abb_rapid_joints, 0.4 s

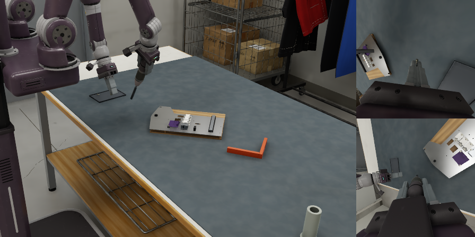R joints 5 14 46 96 67 33 -74, 435 -108 252, 19 48 -85, 19 -87 -45, 36. L joints 4 46 48 80 81 28 -77, 406 108 75, 5 -47 -88, -11 88 -47, 2. Torso joints 810. Base. Camera -430 -1482 845, 54 71 -45, 80 -59 2
T_ROB_R: MoveAbsJ [4.7,13.7,46.2,96.4,67.5,32.9,-73.9], vmax, fine, tool0;
T_ROB_R: g_MoveTo 36.0;
T_ROB_L: MoveAbsJ [4.1,46.0,47.7,80.2,80.8,28.2,-76.7], vmax, fine, tool0;
T_ROB_L: g_MoveTo 1.7;
Set_torso [810.1];
Set_base [0.0,0.0,0.0];

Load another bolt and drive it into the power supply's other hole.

T_ROB_R: MoveAbsJ [4.8,13.6,46.1,96.5,67.4,33.1,-73.8], vmax, fine, tool0;
T_ROB_R: g_MoveTo 26.1;
T_ROB_L: MoveAbsJ [3.2,50.3,43.9,82.1,88.2,34.3,-55.5], vmax, fine, tool0;
T_ROB_L: g_MoveTo 0.0;
Set_base [0.0,-0.1,0.0];
